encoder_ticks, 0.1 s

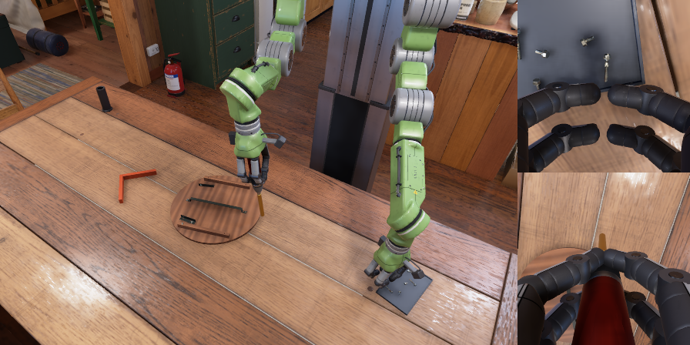R joints -18 0 77 32 60 -137 57, 528 -19 1045, -2 14 -99, 97 25 2, 0, tips 19 -5 145, 18 6 145, -18 9 145, -18 -11 146. L joints 23 -15 70 16 24 -84 155, 441 353 785, 0 -1 -100, 90 -43 0, 5, tips 18 10 131, 18 -10 131, -18 -11 130, -18 11 130. Torso joints 817. Base. Camera 1107 384 1710, -61 -42 -68, -56 83 0
1846,2048,2924,2409,2725,493,2699,0,19,-5,145,18,6,145,-18,9,145,-18,-11,146,2315,1877,2844,2225,2321,1095,3816,5,18,10,131,18,-10,131,-18,-11,130,-18,11,130,817,0,0,2048

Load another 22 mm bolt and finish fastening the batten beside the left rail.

1846,2048,2925,2408,2726,492,2700,0,18,3,141,18,-7,139,-18,-5,139,-18,3,139,2318,1883,2836,2224,2320,1100,3812,4,18,10,131,18,-10,130,-18,-10,131,-18,10,131,817,0,0,2048
